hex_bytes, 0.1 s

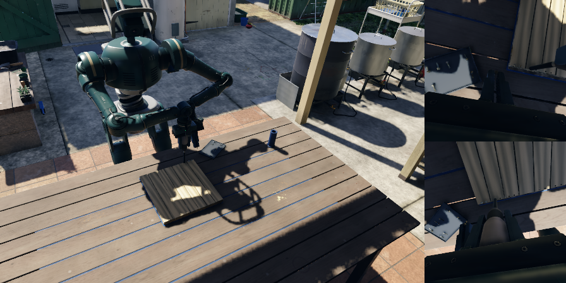R -82 966 1209, 0 100 -1, -87 0 -49, 34. L -24 1026 1290, 25 86 -45, -87 0 -49, 6. Base. Camera 1104, 4 61 79, 100 -6 0

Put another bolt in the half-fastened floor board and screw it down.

80B8327AC800800800C7F807825805800800800FF6800800800
